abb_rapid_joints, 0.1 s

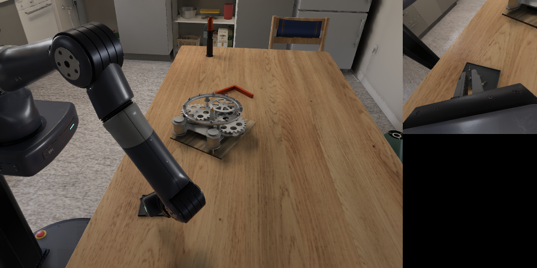R joints 21 79 62 23 86 17, 458 -61 827, -48 60 -63, 77 64 2, 11. Torso joints 594. Base. Camera 643 -616 1439, -8 81 -57, 99 11 1
MoveAbsJ [21.4,79.0,61.8,23.2,85.7,16.8], vmax, fine, tool0;
g_MoveTo 11.4;
Set_torso [594.4];
Set_base [0.0,0.0,0.0];

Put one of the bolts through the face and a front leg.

MoveAbsJ [23.3,83.2,58.0,25.4,90.4,18.6], vmax, fine, tool0;
